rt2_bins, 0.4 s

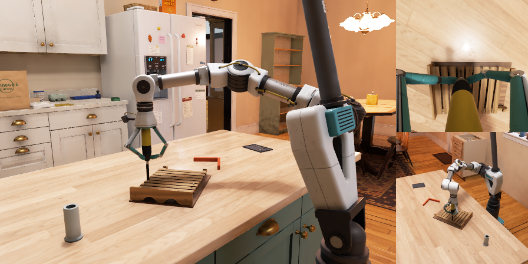R 660 167 102, 3 -2 -100, 1 -100 2, 20, tips 0 -17 166, 14 8 166, -14 8 165. Base. Camera -233 831 446, 68 -71 -20, -73 -69 -1

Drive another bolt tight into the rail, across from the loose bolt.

0 128 129 128 128 128 128 247 128 128 128 128 128 128 128 128 128 128 128 128
